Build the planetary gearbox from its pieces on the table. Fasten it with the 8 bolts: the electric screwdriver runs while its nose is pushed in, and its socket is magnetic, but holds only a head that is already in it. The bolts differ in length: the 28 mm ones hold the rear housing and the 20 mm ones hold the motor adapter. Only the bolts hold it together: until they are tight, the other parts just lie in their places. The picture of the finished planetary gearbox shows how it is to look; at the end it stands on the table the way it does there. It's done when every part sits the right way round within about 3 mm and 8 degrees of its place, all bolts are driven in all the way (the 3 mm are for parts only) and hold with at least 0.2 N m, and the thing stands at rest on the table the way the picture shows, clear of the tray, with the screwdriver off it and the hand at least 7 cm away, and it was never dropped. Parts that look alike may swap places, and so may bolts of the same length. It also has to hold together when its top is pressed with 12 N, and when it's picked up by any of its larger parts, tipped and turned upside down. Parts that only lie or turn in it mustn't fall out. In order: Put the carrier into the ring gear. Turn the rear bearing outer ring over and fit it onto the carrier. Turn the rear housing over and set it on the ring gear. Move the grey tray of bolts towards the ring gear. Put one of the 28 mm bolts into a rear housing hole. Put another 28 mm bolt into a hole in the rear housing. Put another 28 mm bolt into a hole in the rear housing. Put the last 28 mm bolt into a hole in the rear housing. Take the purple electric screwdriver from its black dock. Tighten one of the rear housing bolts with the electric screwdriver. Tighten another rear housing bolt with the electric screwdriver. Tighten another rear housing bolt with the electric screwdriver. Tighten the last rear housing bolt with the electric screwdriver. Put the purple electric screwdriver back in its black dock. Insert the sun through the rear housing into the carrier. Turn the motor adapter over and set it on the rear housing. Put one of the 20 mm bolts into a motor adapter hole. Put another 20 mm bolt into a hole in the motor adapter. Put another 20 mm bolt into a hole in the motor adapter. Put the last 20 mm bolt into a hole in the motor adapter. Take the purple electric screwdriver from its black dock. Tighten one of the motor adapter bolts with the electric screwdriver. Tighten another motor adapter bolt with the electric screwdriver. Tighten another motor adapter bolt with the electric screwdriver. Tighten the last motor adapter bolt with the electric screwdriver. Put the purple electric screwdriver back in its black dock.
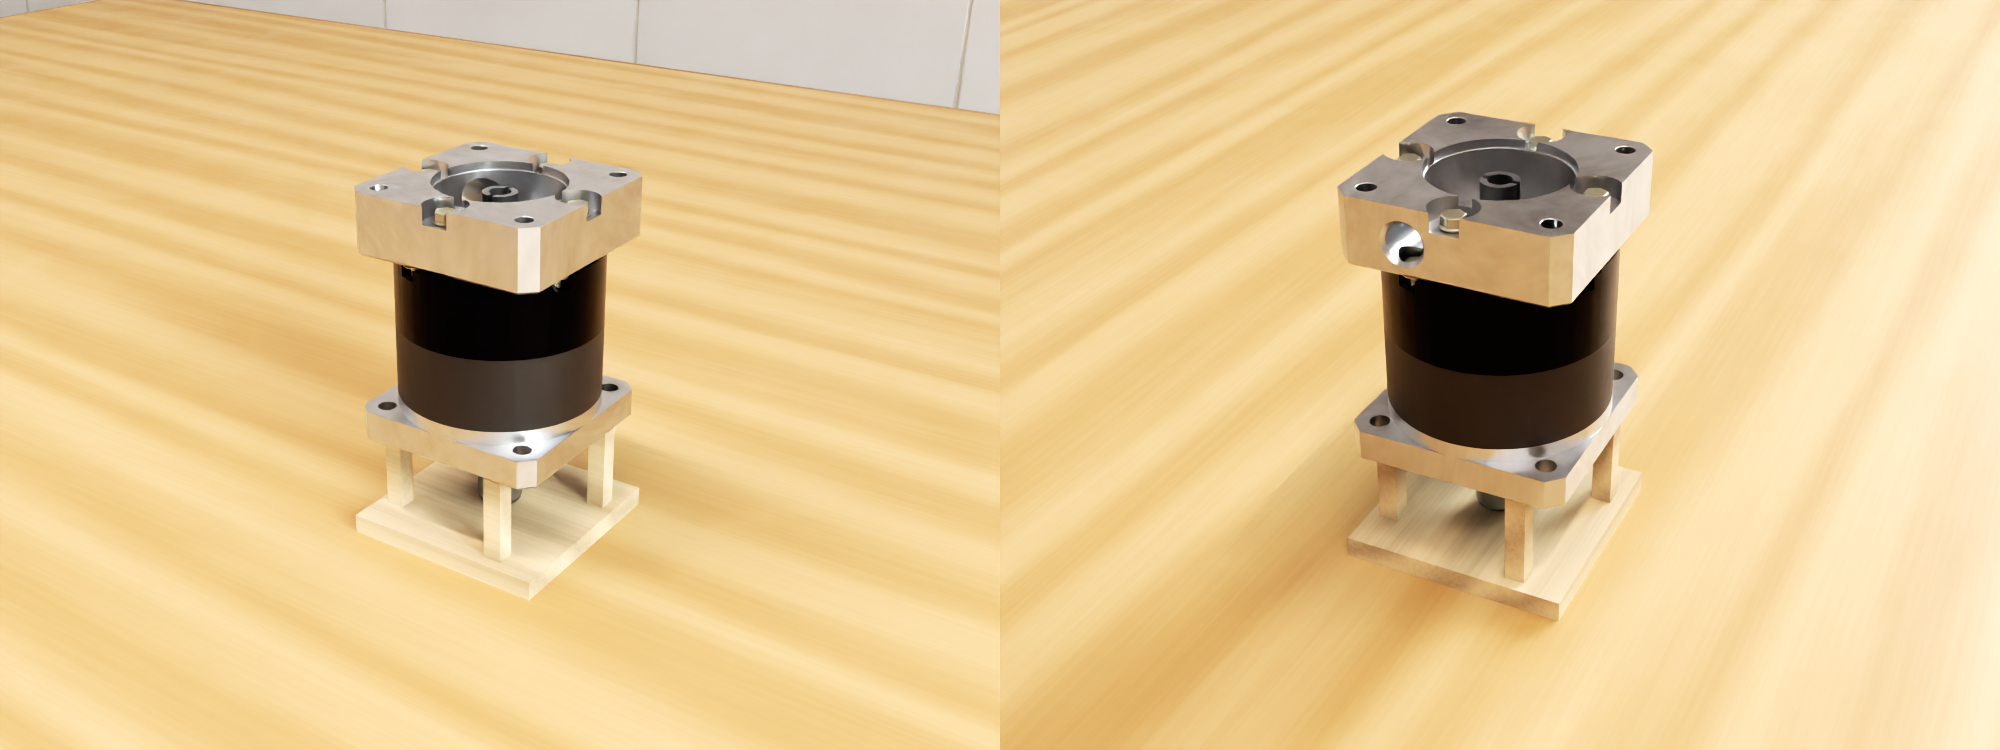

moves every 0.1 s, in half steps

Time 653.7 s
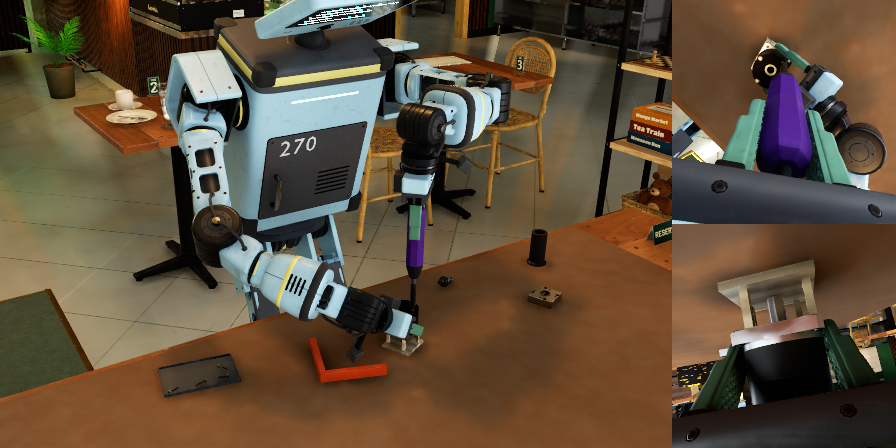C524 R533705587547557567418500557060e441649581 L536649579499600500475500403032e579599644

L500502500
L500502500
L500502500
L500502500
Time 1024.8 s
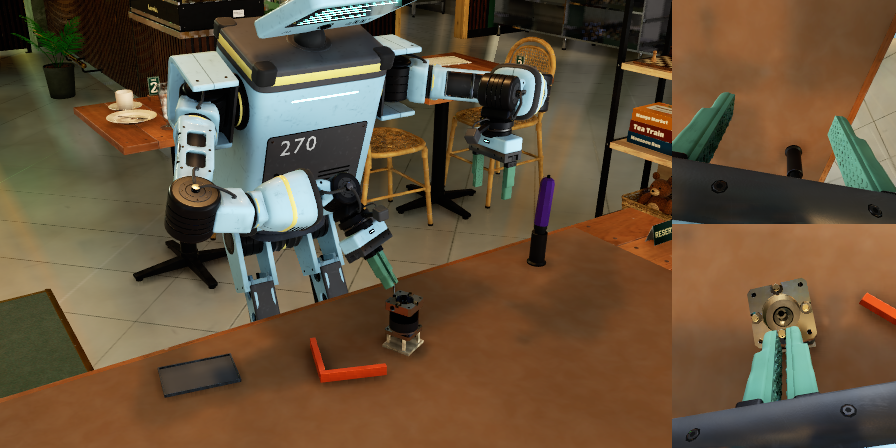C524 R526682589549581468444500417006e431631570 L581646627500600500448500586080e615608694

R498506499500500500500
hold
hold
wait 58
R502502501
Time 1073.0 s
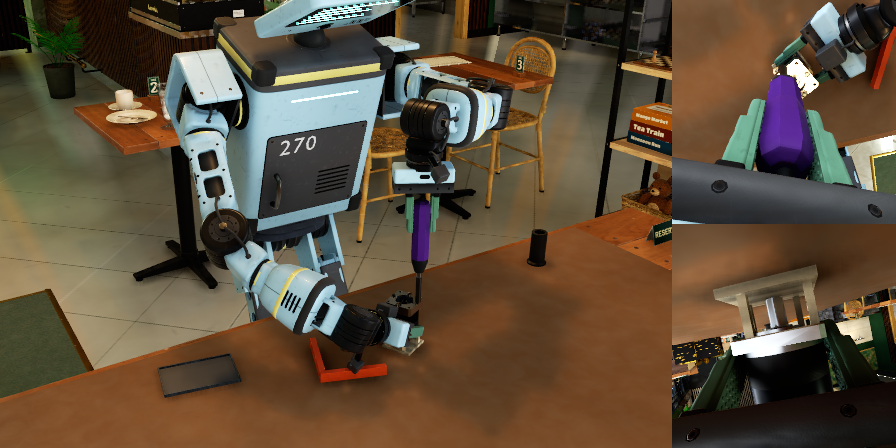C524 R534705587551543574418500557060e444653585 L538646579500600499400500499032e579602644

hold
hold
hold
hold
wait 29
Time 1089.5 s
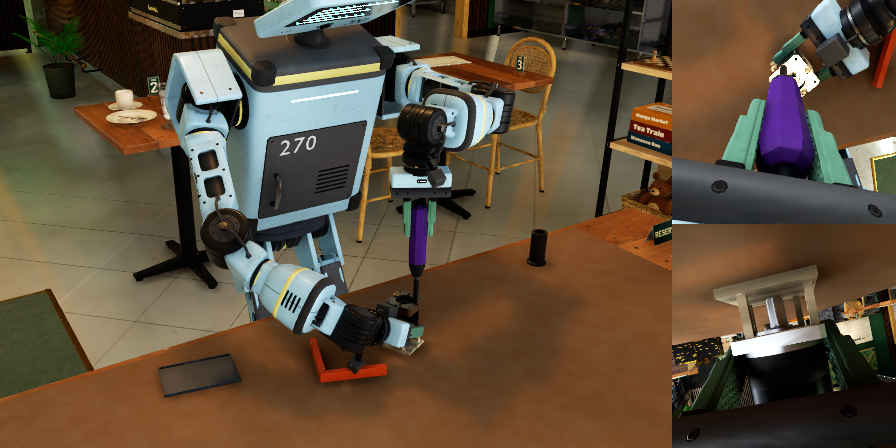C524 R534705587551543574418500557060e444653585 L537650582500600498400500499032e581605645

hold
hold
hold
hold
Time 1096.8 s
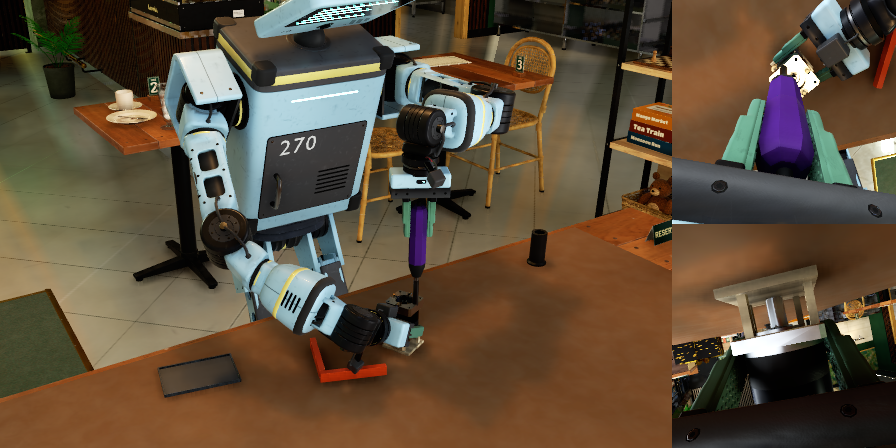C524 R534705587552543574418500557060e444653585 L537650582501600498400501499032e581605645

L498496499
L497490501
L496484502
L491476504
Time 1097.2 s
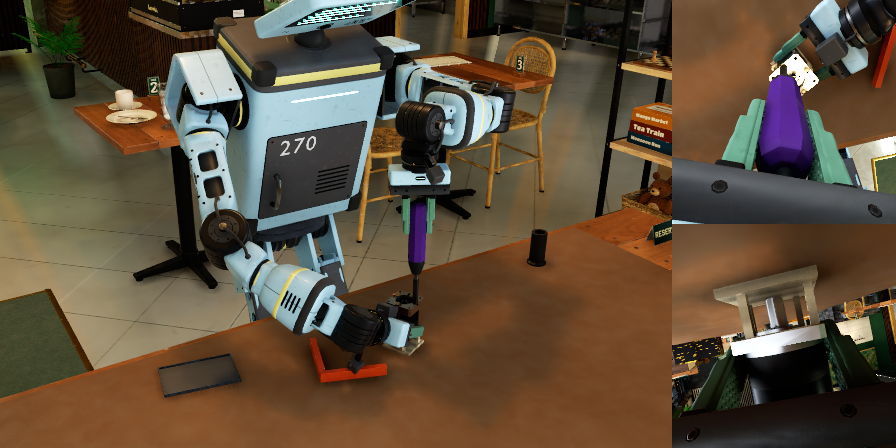C524 R534705587552543574418500557060e444653584 L537648582501600498400501499032e581604645

L481476507
L475488510
L471494513e493492496
L470498515
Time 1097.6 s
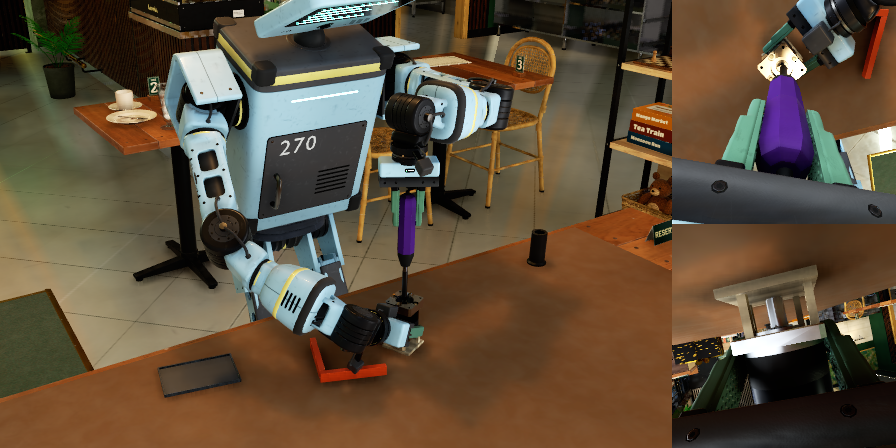C524 R534705587552543574418500557060e444653585 L531645584500600498400500499032e580603644

L473498514
L479500511
L486498508
hold
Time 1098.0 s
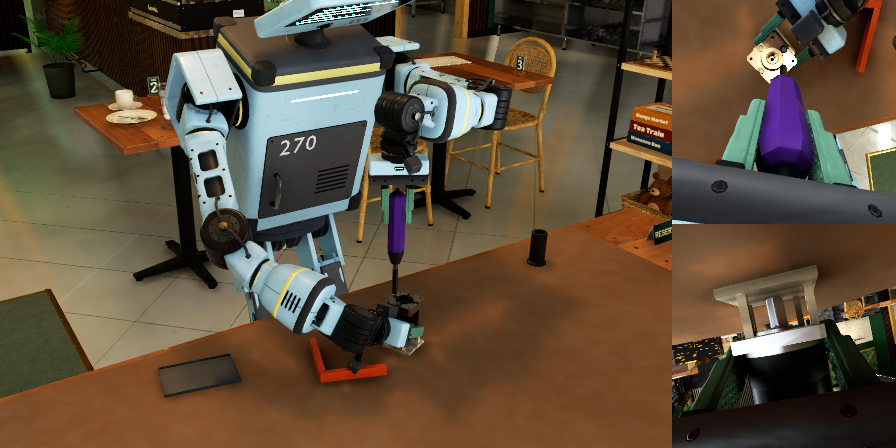C524 R534705587552543574418500557060e444653585 L527645587500600498400500499032e579603644

hold
hold
hold
hold
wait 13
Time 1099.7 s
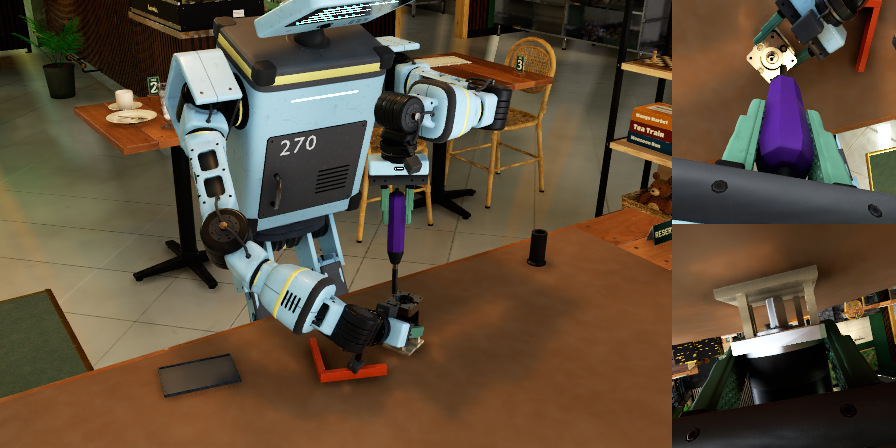C524 R534705587552543574418500557060e444653585 L527645587500600498400500499032e579603644

hold
hold
hold
hold
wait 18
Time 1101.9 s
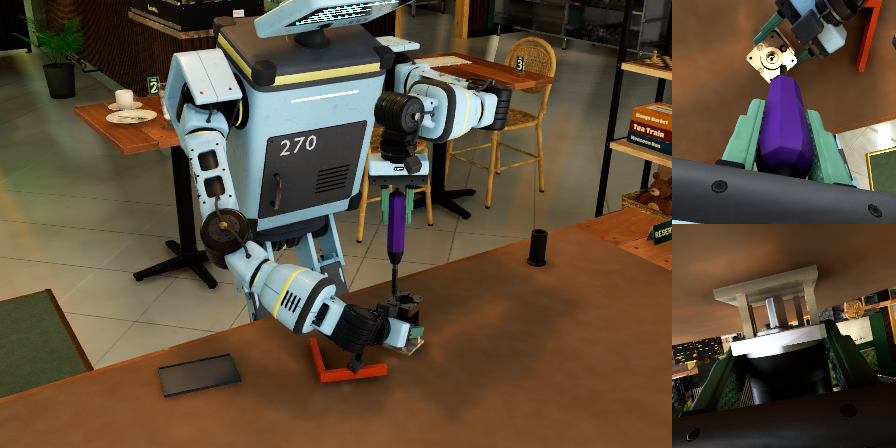C524 R534705587552543574418500557060e444653585 L527645587500600498400500499032e579603644

hold
hold
hold
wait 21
L499498502
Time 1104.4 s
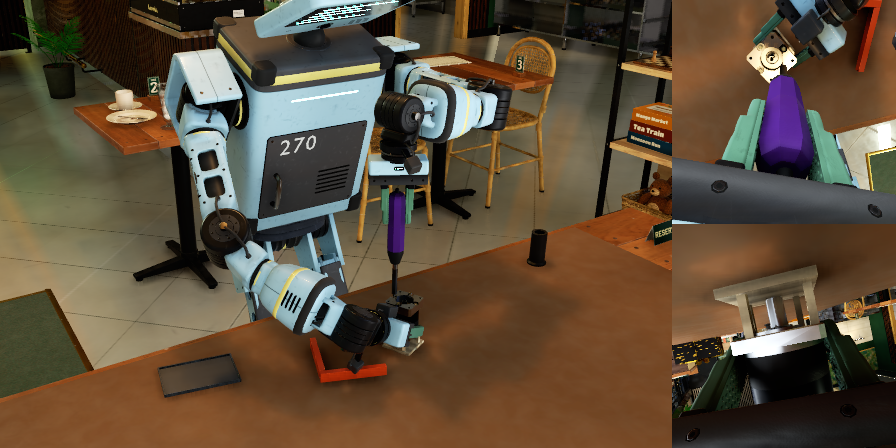C524 R534705587551543574418500557060e444653585 L527645587500600498400500499032e579603644

L500498504
L500500507
L500500507
L500502504
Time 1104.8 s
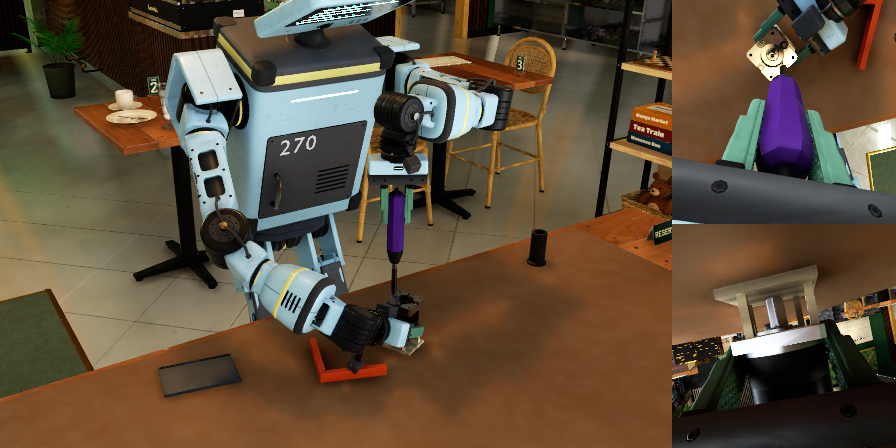C524 R534705587551543574418500557060e444653585 L527646588500600498400500499032e580603644

L501502503
L501502503
L501502503
hold
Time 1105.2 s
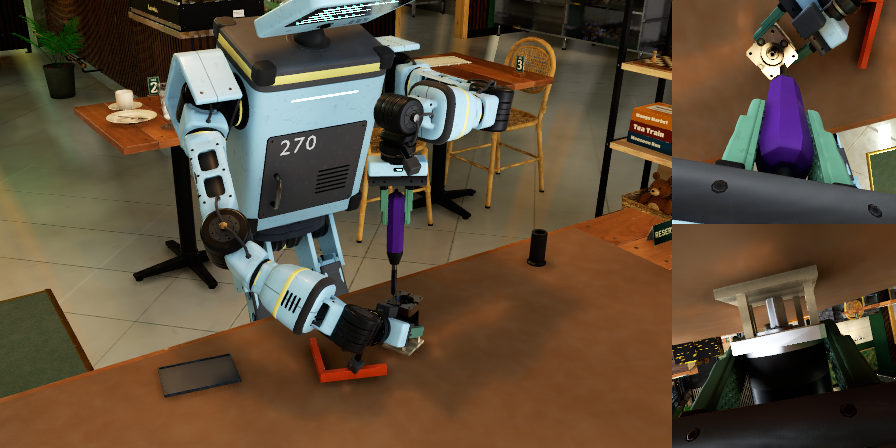C524 R534705587551543574418500557060e444653585 L527647589500600498400500499032e580604644

hold
hold
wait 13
L503500499
hold
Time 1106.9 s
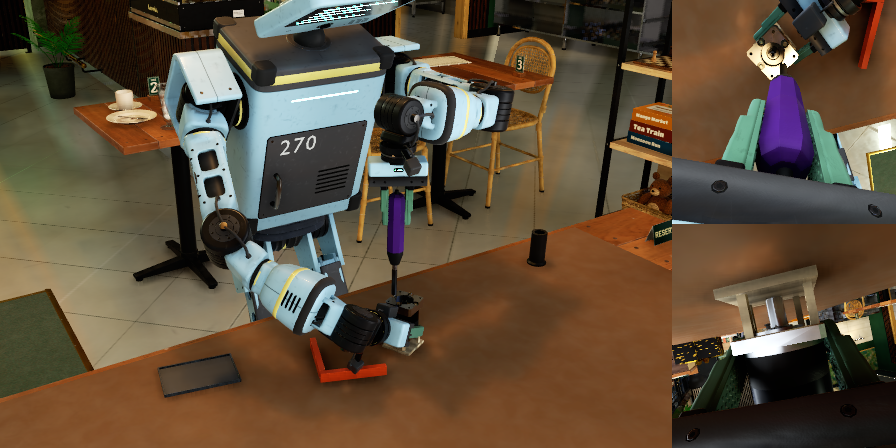C524 R534705587551543574418500557060e444653585 L527647589500600498400500499032e580604644

L501500498
L500500500
L500502500
L500504500
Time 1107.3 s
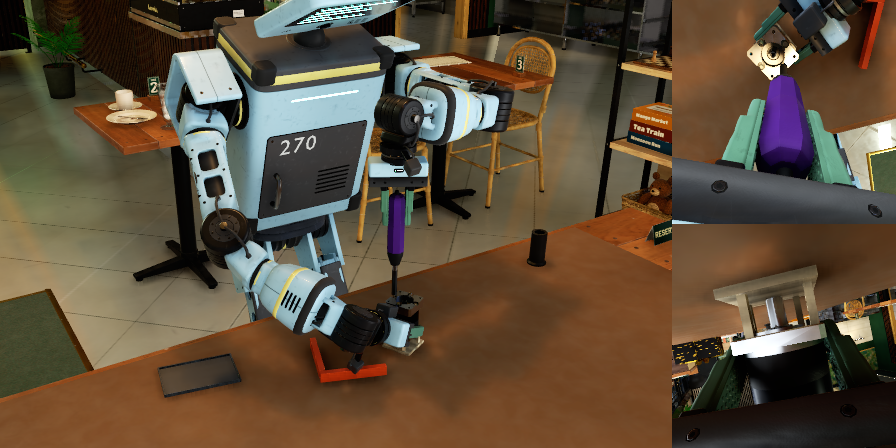C524 R534705587551543574418500557060e445653585 L527647589500600498400500499032e580604644

hold
L498506499
L500508500
L500508500
L503510499
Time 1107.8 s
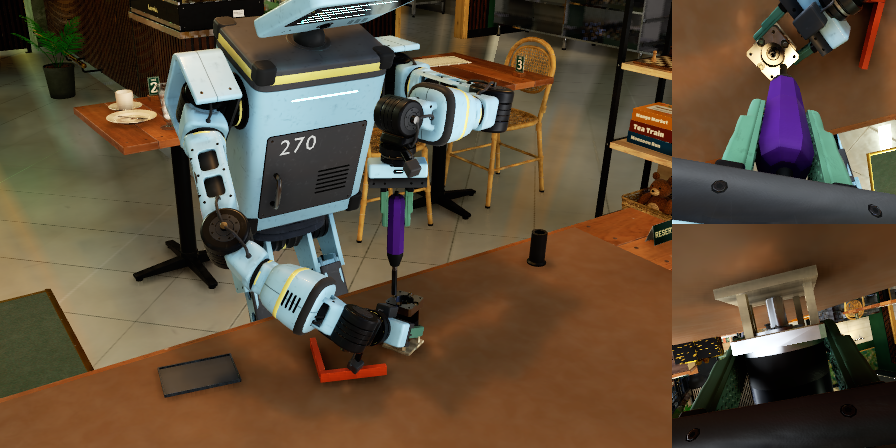C524 R534705587551543574418500557060e445653585 L527648589500600498400500499032e580604644

L501510498
L501510498
L501512498
L503514499
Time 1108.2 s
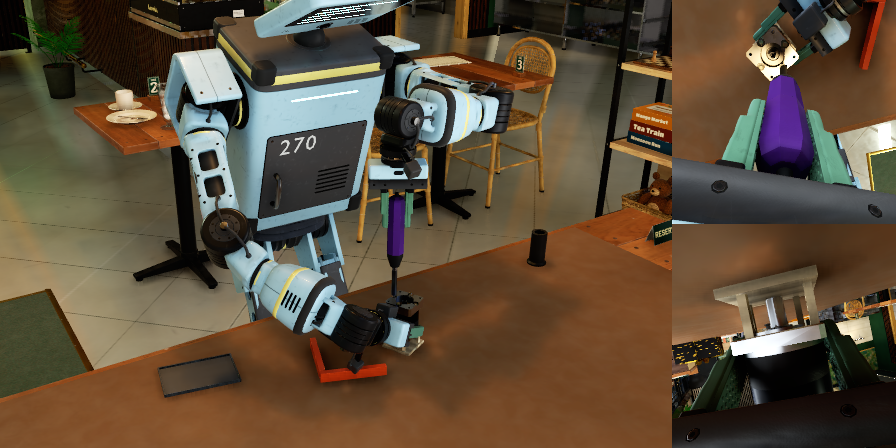C524 R534705587552543574418500557060e445653585 L527648588500600498400500499032e580605644

hold
hold
L500514500
hold
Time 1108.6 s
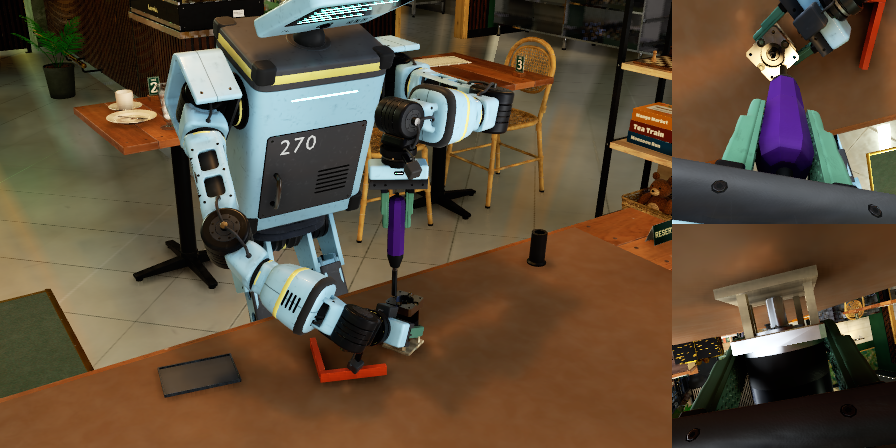C524 R534705587552543574418500557060e445653585 L527648589500600498400500499032e580605645

hold
hold
L500512500
hold
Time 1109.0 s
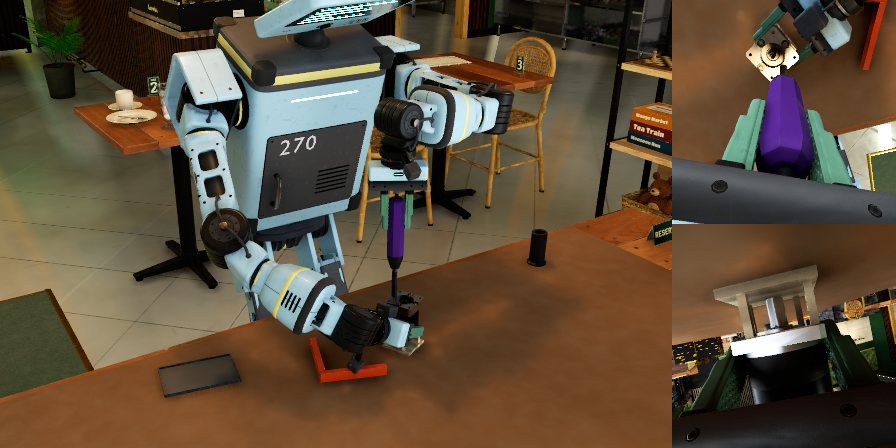C524 R534705587552543574418500557060e445653585 L527649589500600498400500499032e580605645

hold
L501510498
L500510500
hold
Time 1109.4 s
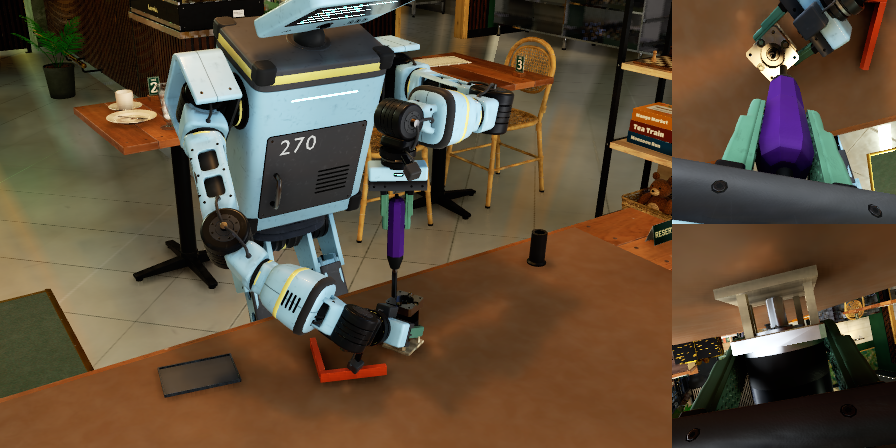C524 R534705587552543574418500557060e445653585 L527649589500600498400500499032e580605645

hold
L501508498502500501500
hold
hold
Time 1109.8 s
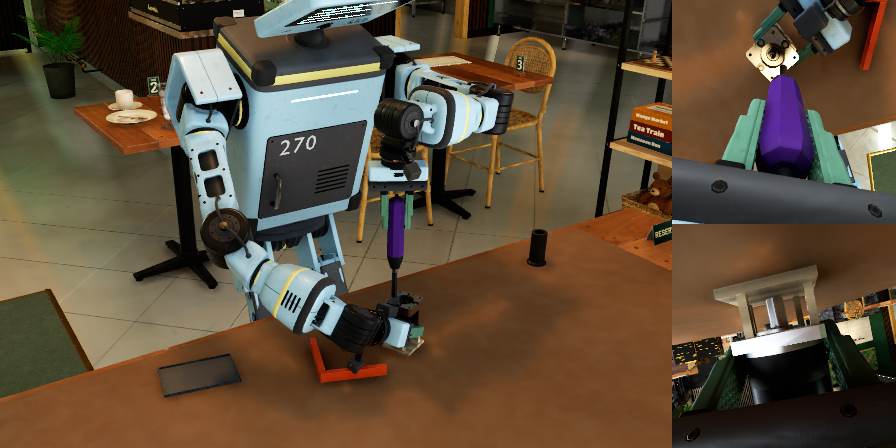C524 R534705587552543574418500557060e445653585 L527649588500600498400500499032e580605644

hold
hold
L499508502
L500510500
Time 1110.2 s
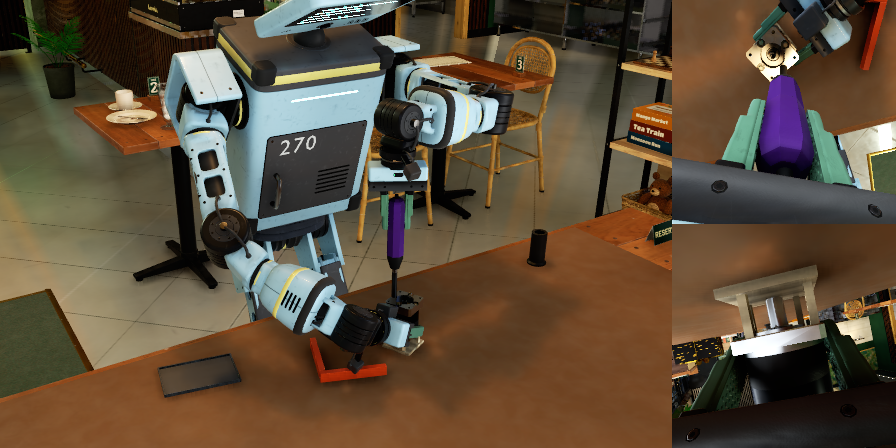C524 R534705587552543574418500557060e445653585 L527649589500600498400500499032e580605644

hold
hold
hold
hold
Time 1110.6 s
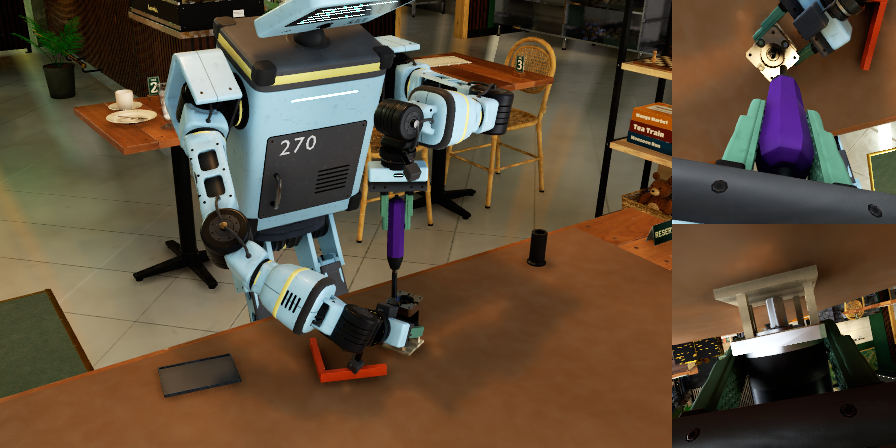C524 R534705587552543574418500557060e445653585 L527649588500600498400500499032e580605644

L500510500
hold
L500510500
hold
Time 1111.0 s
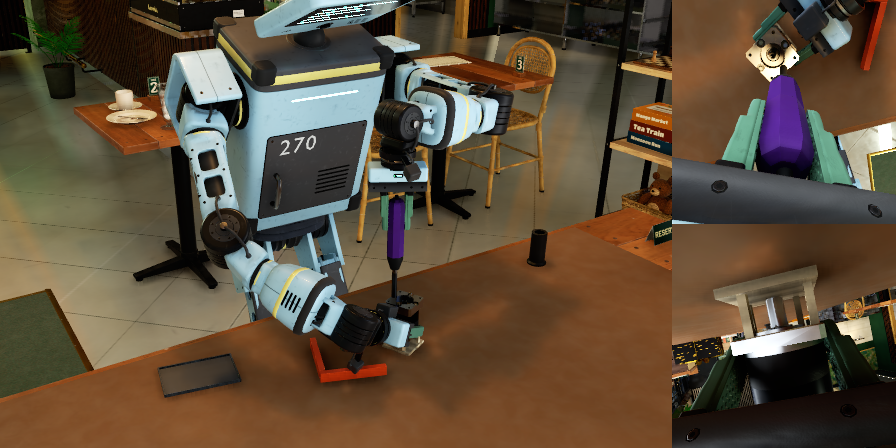C524 R534705587552543574418500557060e445653585 L527650588500600498400500499032e580605644

hold
hold
hold
L500510500
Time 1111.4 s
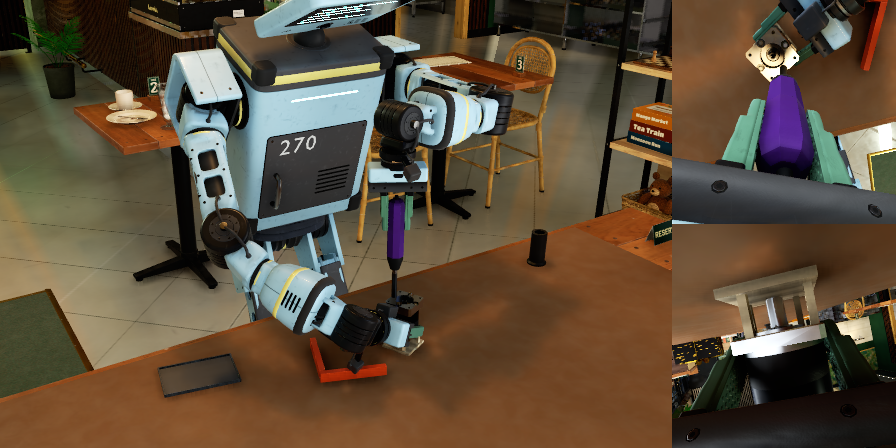C524 R534705587552543574418500557060e445653585 L527650588500600498400500499032e580605644

hold
hold
hold
L500510500
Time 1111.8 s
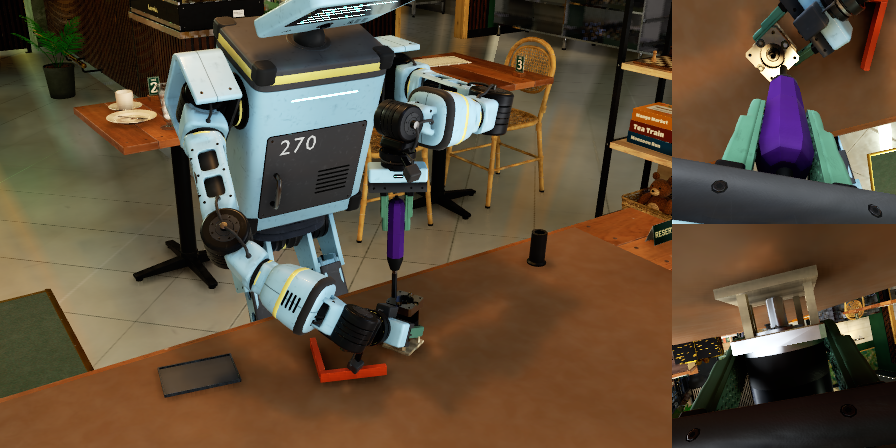C524 R534705587552543574418500557060e445653585 L527650588500600498400500499032e580606644

hold
hold
hold
hold
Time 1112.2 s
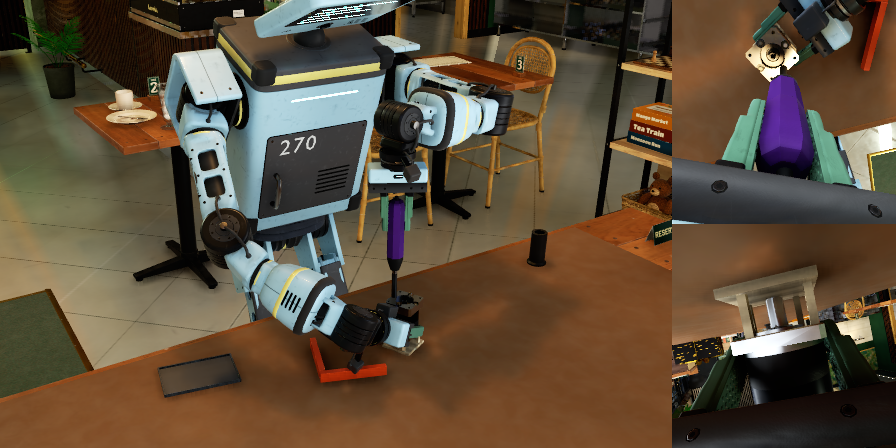C524 R534705587552543574418500557060e445653585 L527650588500600498400500499032e580606644

hold
L499510502
hold
hold
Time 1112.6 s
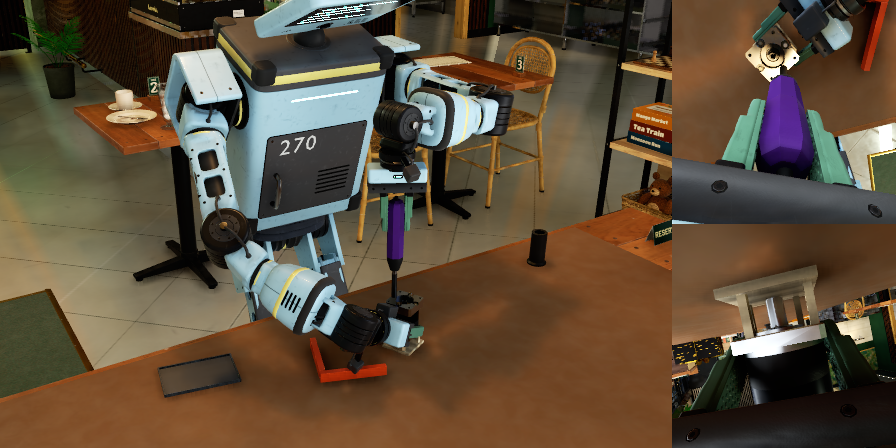C524 R534705587552543574418500557060e445653585 L527650589500600498400500499032e580606644

L498508499
hold
hold
L500508500
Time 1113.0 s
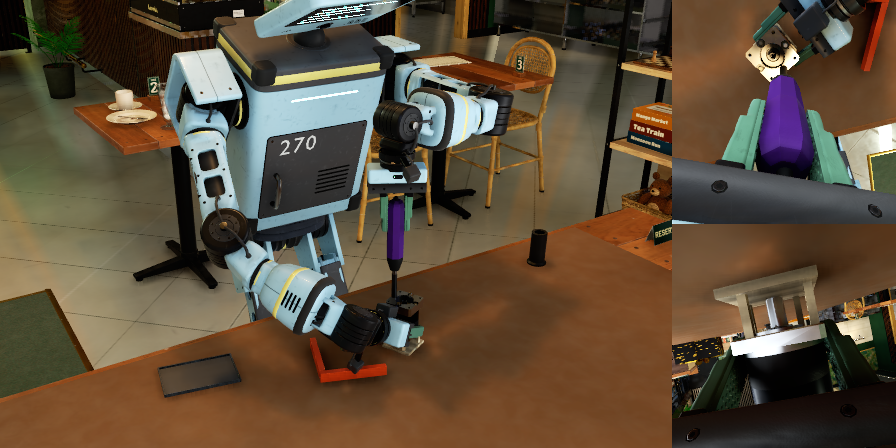C524 R534705587552543574418500557060e444653585 L527650588501600498400501497032e580606644

L500510500
hold
L500510500
hold
L502510501
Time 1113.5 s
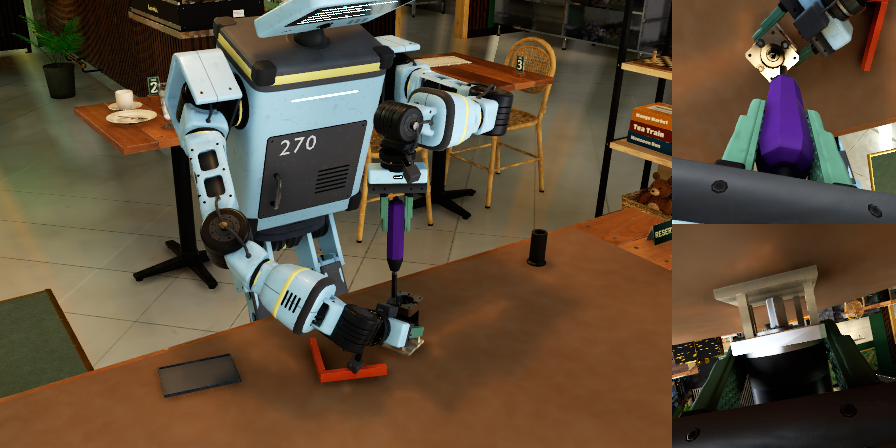C524 R534705587552543574418500557060e445653585 L527650588500600498400500498032e580606644

hold
hold
hold
hold
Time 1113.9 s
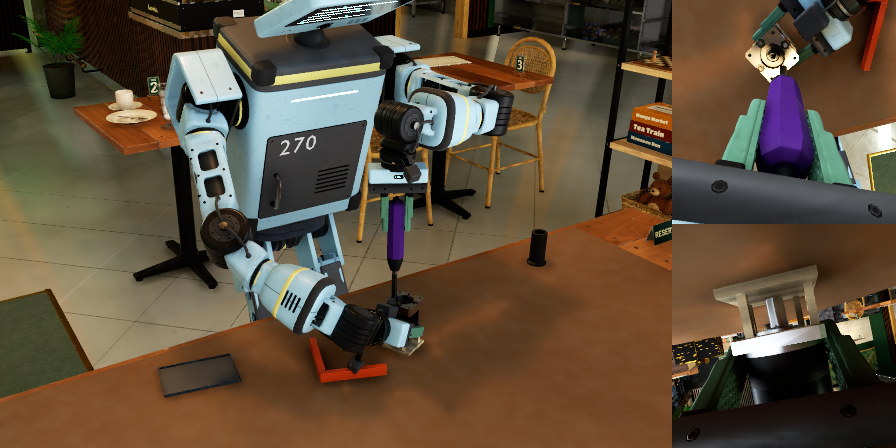C524 R534705587552543574418500557060e445653585 L527650589500600498400500499032e580606645

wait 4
L500508500
L502506501
L501502503
L499498502
L502492501
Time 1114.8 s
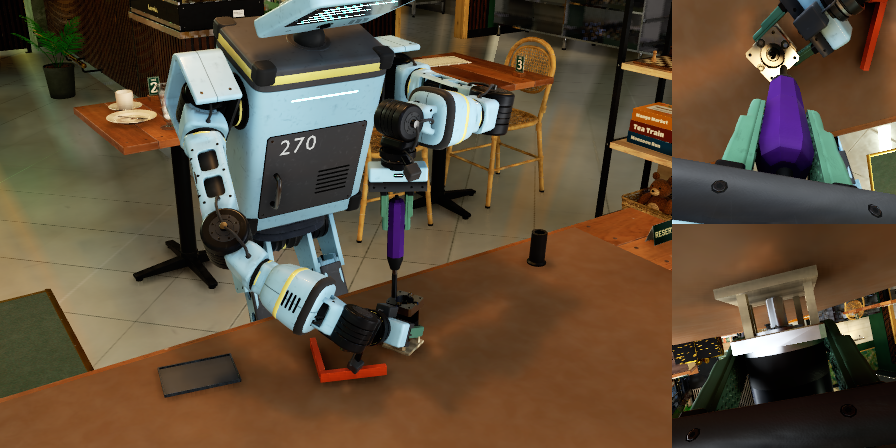C524 R534705587552543574418500557060e444653585 L527649589500600498400500498032e580606645

L503484499
L513478498
L521476496
L530486497e515486509
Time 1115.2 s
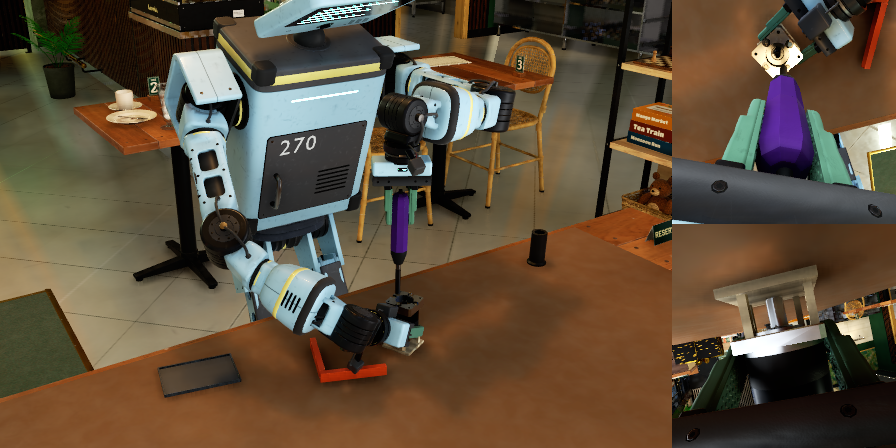C524 R534705587552543574418500557060e444653585 L529646588500600499400500498032e581604645

L533494499
L531498500
L520500498
L511502497
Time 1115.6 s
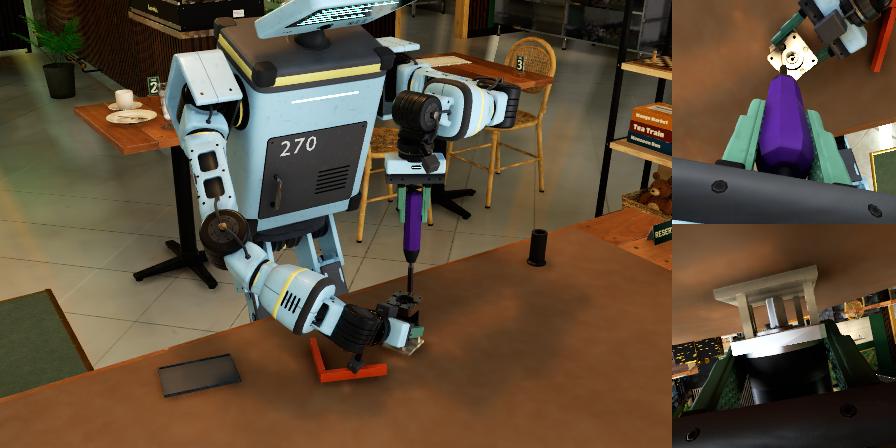C524 R534705587552543574418500557060e444653584 L535645588500600498400500499032e585603647

hold
hold
hold
hold
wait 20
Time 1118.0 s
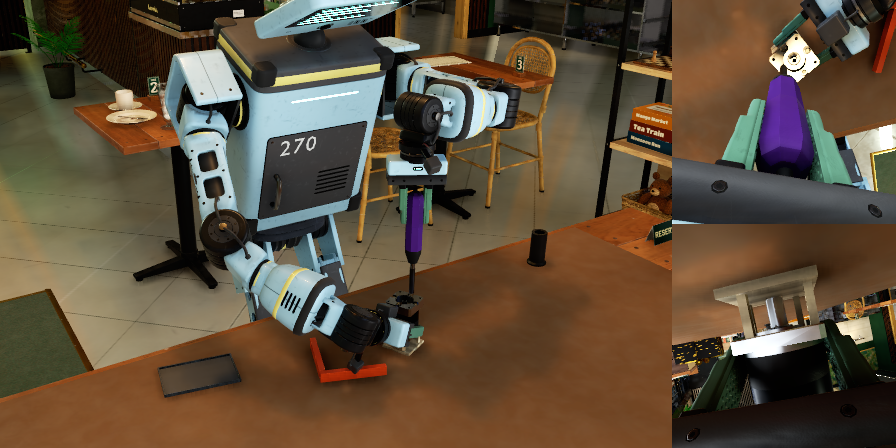C524 R534705587552543574418500557060e444653584 L536646588500600499400500499032e585603648

hold
hold
hold
hold
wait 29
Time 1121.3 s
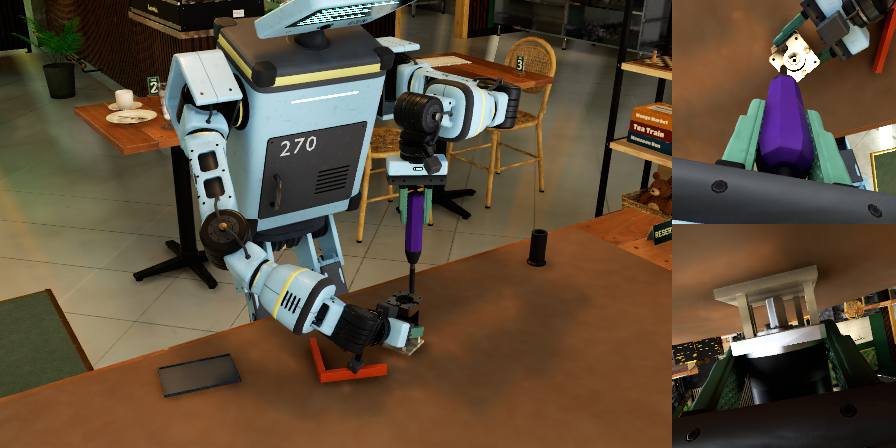C524 R534705587552543574418500557060e444653584 L536646588500600499400500499032e585603648

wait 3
L499496502
L500496504
L499498506
L499498506
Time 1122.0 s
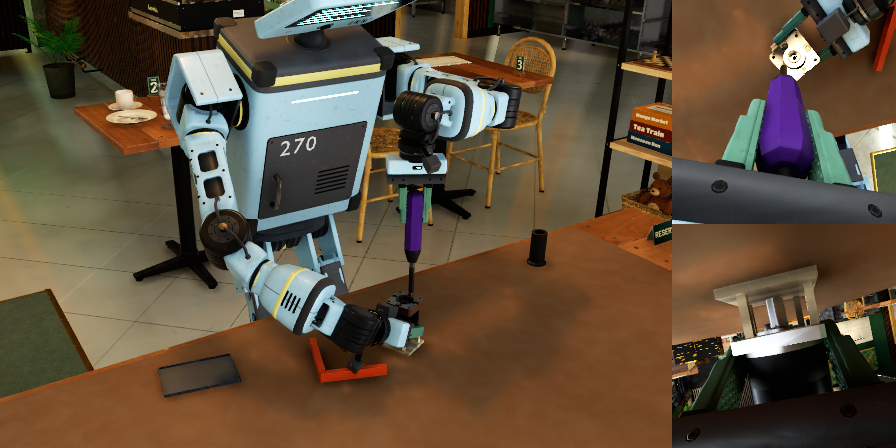C524 R534705587552543574418500557060e444653584 L536646589500600498400500499032e585603648

L499500506
hold
L501502503
hold
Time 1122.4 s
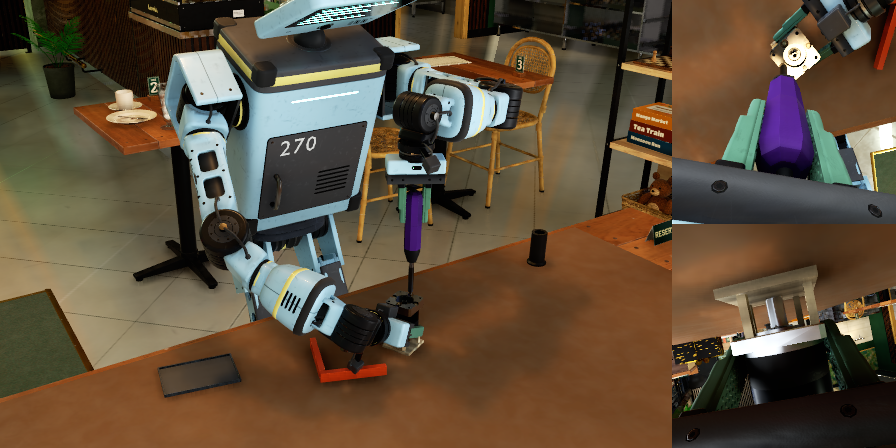C524 R534705587552543574418500557060e444653584 L536646590500600499400500499032e586604648

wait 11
L500498500
hold
hold
hold
L500500500
hold
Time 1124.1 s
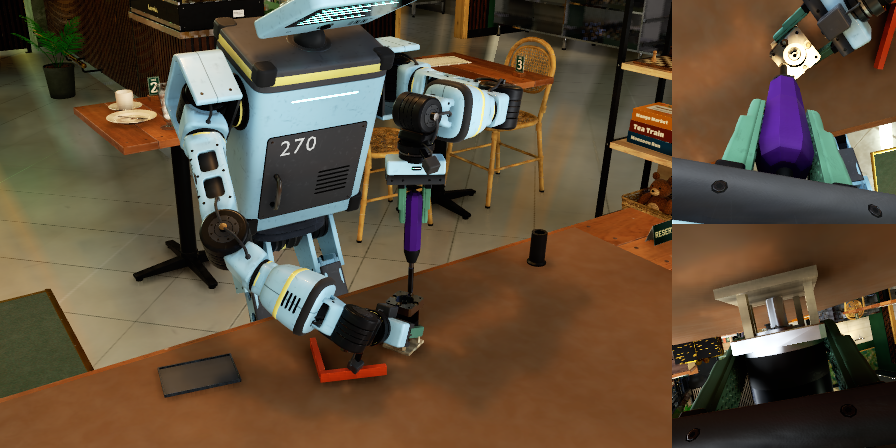C524 R534705587552543574418500557060e444653584 L535647590500600499400500499032e586604648

L502502501
L502502501
L500502500
L501504498
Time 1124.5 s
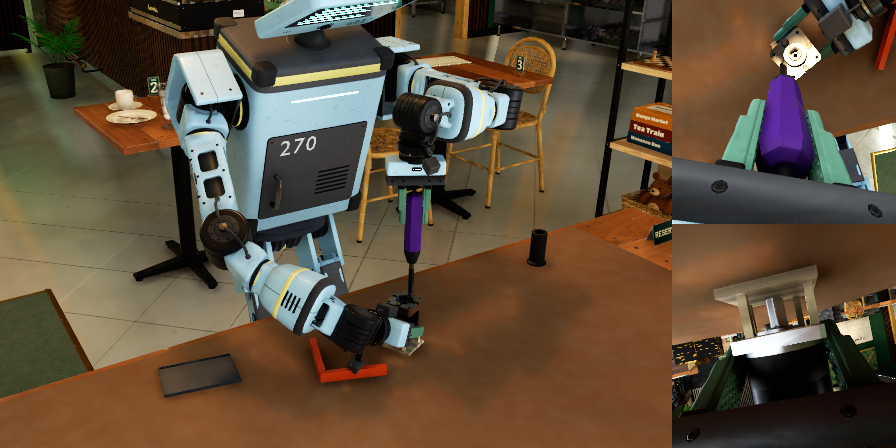C524 R534705587552543574418500557060e444653584 L536647590500600498400500499032e586604649

L501506498
hold
L500508500
L500510500
